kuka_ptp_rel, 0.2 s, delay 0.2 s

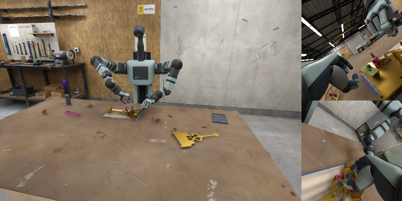R joints 116 30 49 89 22 -47 -118, 495 -80 74, 4 9 -100, -32 95 7, 6, tips 15 26 91, 15 53 92, 5 36 63, -9 34 55. L joints 111 21 17 111 -47 41 -60, 557 46 52, 44 -49 -75, -76 24 -60, 8, tips 15 -25 91, 15 -54 92, 5 -36 62, -8 -34 55. Torso joints 606. Base. Camera 1662 139 526, -94 -3 -34, -3 100 0

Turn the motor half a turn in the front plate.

R: PTP_REL {A1 0.21, A2 0.15, A3 -0.09, A4 0.07, A5 0.04, A6 -0.17, A7 -0.04}
R: GRIP(5.1)
L: GRIP(8.5)
